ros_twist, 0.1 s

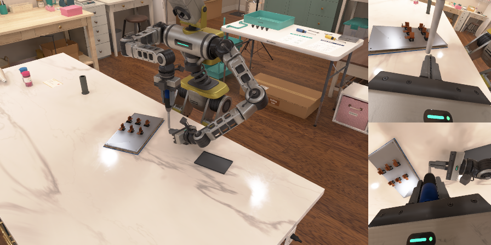R 370 142 988, -2 -1 -100, -17 98 0, 31. L 360 151 822, -8 -95 -30, -100 9 0, 2. Base. Camera 1246 1035 1683, -62 -56 -54, -67 74 0

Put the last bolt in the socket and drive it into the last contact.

right_twist: {linear: {x: -0.017, y: -0.002, z: -0.004}, angular: {x: 0.00, y: 0.00, z: 0.00}}
right_gripper: {position: 0.000}
left_twist: {linear: {x: 0.000, y: 0.000, z: 0.000}, angular: {x: 0.00, y: 0.00, z: 0.00}}
left_gripper: {position: 0.000}
cmd_vel: {linear: {x: 0.000, y: 0.000}, angular: {z: 0.00}}
